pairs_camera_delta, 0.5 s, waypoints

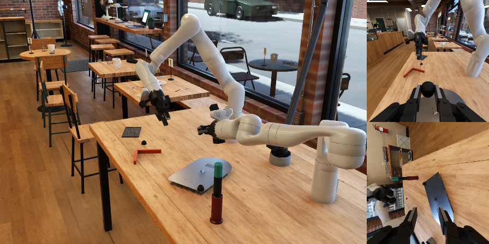R -81 -17 1723, 36 80 -48, -26 58 77, 42. L 87 28 1505, -42 1 91, 90 -16 41, 26. Camera 1576, 0 -94 -35

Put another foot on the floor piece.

R: position x=-60 y=+21 z=+122 rotation rx=+22.1 ry=-3.8 rz=+9.9 | L: position x=+59 y=+54 z=+79 rotation rx=-31.7 ry=+5.6 rz=-14.8 grip=-26
